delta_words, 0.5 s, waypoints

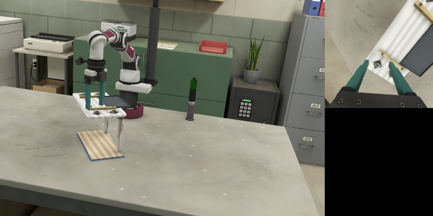R -221 444 1299, 0 100 0, 58 0 82, 60. Camera 669, 3 32 95, 100 -9 0

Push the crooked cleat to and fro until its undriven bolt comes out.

R right 30 up 1 away 78 cw 20
